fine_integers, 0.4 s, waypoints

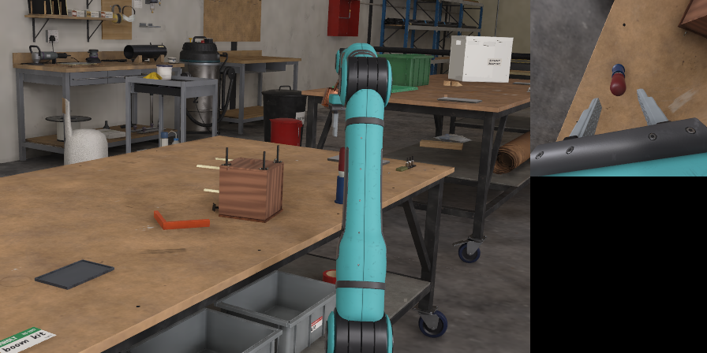R 434 -676 231, 1 -1 -100, 75 67 0, 60. Base. Camera -501 1337 555, 51 -83 -21, -85 -53 3
43405,-67634,23073,12818,28591,-97,5979,0,0,0

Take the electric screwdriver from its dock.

43522,-67738,10915,12820,28593,-93,5979,0,20,1
